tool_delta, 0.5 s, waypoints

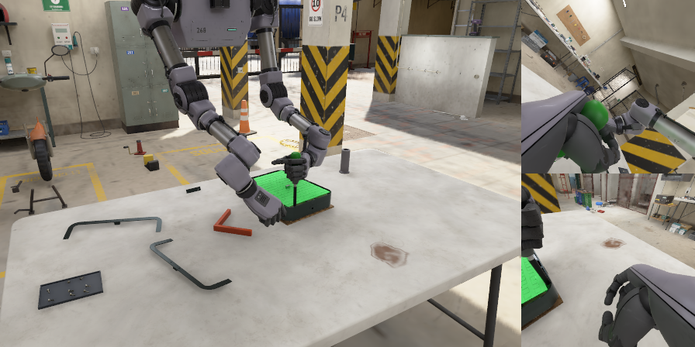R 24 550 1036, 4 86 51, 90 19 -39, 1, tips 15 35 109, 22 58 110, 5 44 74, -11 40 66, -27 38 60. L 55 416 1143, -93 -4 -38, -38 3 93, 0, tips 13 -25 123, 19 -30 116, 5 -43 77, -11 -39 75, -27 -36 72. Base. Camera 641, 0 37 93, 100 1 0

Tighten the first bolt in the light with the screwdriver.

R500500500500500500499t500500500i500499500m500500500r500499500l500500499 L496501499500500500500t504484495i499517485m500501496r500499492l499499487 B500500500
